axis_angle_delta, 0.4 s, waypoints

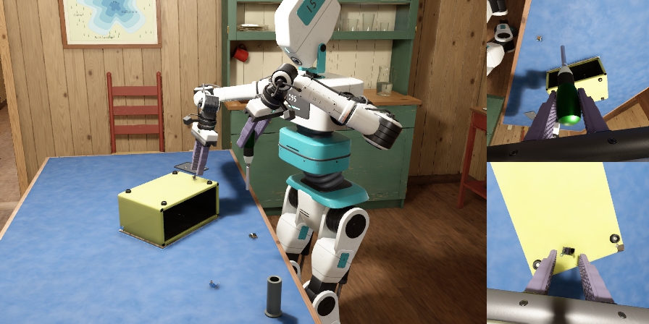R 458 -158 191, 17 -11 -98, -1 -99 11, 41. L 443 191 392, 15 -53 -83, 96 27 0, 38. Base. Camera 1163 1460 829, -46 -83 -33, -88 48 1

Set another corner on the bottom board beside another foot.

right position: 0.4 -0.3 -2.5; rotation: -0.78 -0.05 0.62 1.2
left position: 0.0 0.0 0.1; gripper: 0.0
base: 0.0 0.0 0.0
